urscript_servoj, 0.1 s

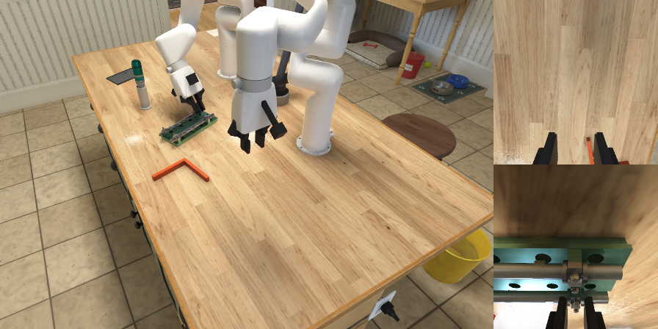R joints 34 8 1 140 58 38 55, 361 -16 73, -19 51 -84, -93 -37 -1, 15. L joints -33 -15 7 125 2 69 67, 423 501 269, 0 0 -100, 100 7 0, 34. Camera 769 1074 771, -38 -65 -66, -87 50 0
servoj([0.6011, 0.1380, 0.0225, 2.4401, 1.0042, 0.6627, 0.9685]) # right
rq_move(211) # right
servoj([-0.5679, -0.2599, 0.1160, 2.1901, 0.0327, 1.2074, 1.1742]) # left
rq_move(157) # left

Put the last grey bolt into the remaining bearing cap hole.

servoj([0.5989, 0.0308, 0.0055, 2.4905, 0.9163, 0.6361, 1.0378]) # right
